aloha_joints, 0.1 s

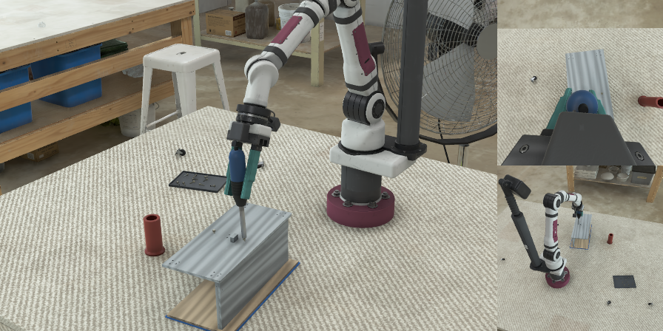R joints 8 12 111 6 36 -25, 452 -27 236, 46 8 -88, -3 -99 -10, 33. Camera 1475 824 887, -71 -57 -41, -61 79 -3
[0.135, 0.208, 1.937, 0.113, 0.631, -0.441, 0.41]

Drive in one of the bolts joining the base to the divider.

[0.131, 0.216, 1.937, 0.097, 0.632, -0.428, 0.00]
